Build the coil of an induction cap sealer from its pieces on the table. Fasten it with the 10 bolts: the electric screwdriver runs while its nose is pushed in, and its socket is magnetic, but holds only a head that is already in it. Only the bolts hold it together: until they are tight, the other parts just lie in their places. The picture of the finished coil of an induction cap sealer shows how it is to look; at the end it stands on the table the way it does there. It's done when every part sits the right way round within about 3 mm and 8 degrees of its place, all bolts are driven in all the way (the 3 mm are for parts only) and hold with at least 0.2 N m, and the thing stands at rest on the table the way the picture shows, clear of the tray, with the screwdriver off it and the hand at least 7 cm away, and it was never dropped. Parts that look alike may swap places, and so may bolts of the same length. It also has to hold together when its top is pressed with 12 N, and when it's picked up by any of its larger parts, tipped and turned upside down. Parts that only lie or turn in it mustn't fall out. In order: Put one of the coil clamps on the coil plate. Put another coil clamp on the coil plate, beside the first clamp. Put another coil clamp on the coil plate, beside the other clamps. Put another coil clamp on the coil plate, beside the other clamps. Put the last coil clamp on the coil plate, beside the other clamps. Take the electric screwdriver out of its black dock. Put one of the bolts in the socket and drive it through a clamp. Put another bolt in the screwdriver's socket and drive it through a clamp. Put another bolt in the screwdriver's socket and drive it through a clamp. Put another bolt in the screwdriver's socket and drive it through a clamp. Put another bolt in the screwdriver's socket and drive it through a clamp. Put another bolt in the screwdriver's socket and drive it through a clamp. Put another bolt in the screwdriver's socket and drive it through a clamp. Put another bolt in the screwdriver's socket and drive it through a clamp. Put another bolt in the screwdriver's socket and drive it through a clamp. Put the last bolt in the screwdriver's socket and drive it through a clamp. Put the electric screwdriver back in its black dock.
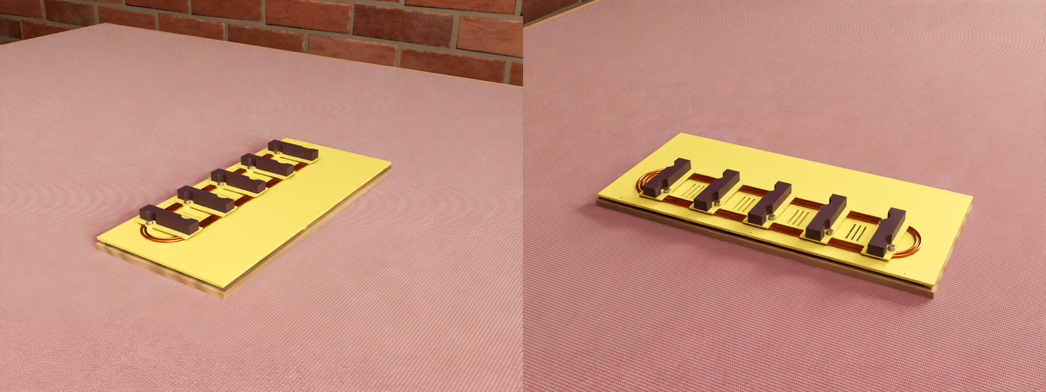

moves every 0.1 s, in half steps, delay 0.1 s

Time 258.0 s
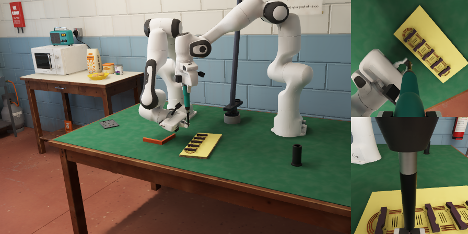C518 R507660707588526460459501409002e480534765 L507613706501600501542500409034e620521713

L500500500500510500500
L500498500500510500500
L500498503500512500500
L500498503500512500500
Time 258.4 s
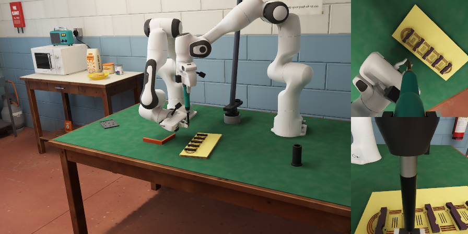C518 R507660707588526460459501409002e480534765 L507613706501600500534500406034e620521713

L500498500500510500500
L500498500500510500500
L500498500500512500500
L500498500500512500500
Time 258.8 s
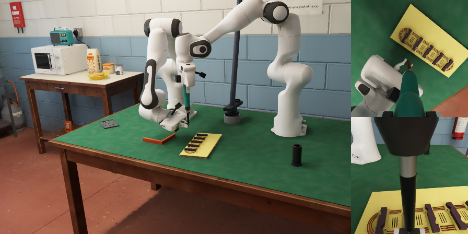C518 R507660707588526460459501409002e480534765 L507613707500600500526500403034e620521713

L500498500500512500500
L500498500500510500500
L500498500500510500500
L500498500500512500500
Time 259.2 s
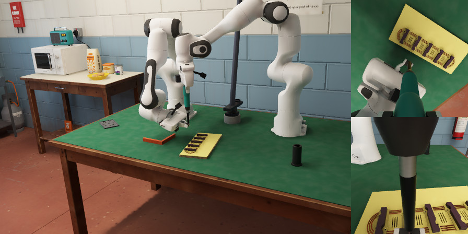C518 R507660707588526460459501409002e480534765 L507613707500600500517500401034e620521713

L500498500500512500500
L500498500500512500500
L500498500500510500500
L500496500500508500500
